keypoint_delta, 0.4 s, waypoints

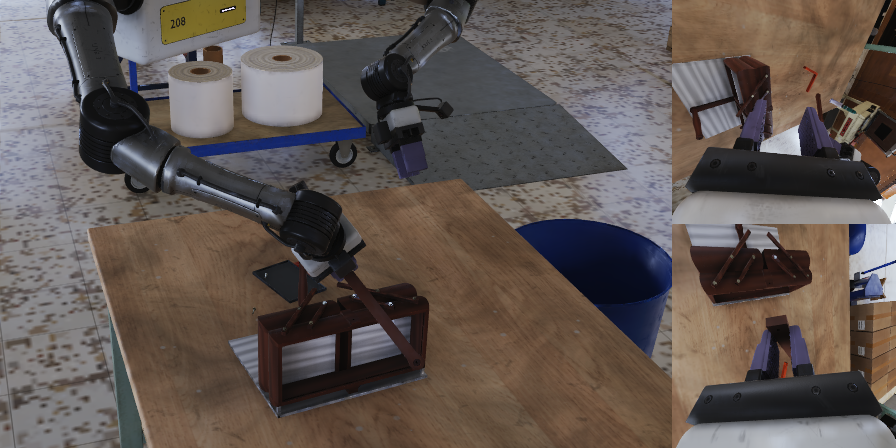R 26 820 1431, 27 74 61, 78 -54 32, 17. L 157 791 1739, 28 80 -53, 19 -59 -79, 42. Base. Camera 1174, 1 46 89, 100 -2 0

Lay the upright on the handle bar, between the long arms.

R526498553484417574457434557 L463515507521456478477472435 B500500500
